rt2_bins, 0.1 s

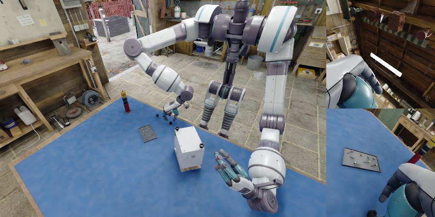R 365 -243 51, 0 0 -100, 50 -86 0, 19, tips 22 30 153, 23 86 154, 8 54 93. L 639 197 302, -38 -85 35, -84 16 -52, 19, tips 21 -31 153, 22 -86 155, 9 -54 92. Base. Camera 1039 244 843, -60 -49 -64, -60 80 -5

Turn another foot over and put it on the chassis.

0 128 128 122 128 128 128 215 128 128 128 128 128 128 128 128 128 128 128 128 128 128 128 214 128 128 128 128 128 128 128 128 128 128 128 128
